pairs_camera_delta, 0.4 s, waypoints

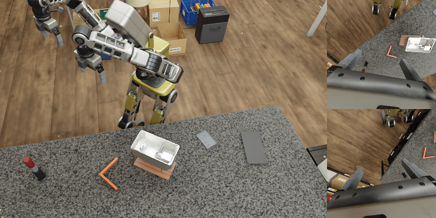R -552 -345 1250, -2 61 79, 82 47 -34, 110. L -312 -150 1106, -2 61 80, 82 47 -33, 110. Base. Camera 1316, 3 -61 -79

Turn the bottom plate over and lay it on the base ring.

R: position x=+5 y=+12 z=-9 rotation rx=+0.3 ry=-2.0 rz=-2.0 | L: position x=+15 y=+4 z=-3 rotation rx=-0.1 ry=-1.5 rz=-2.0 | base forward=-3 left=+0 turn_left=+3.8
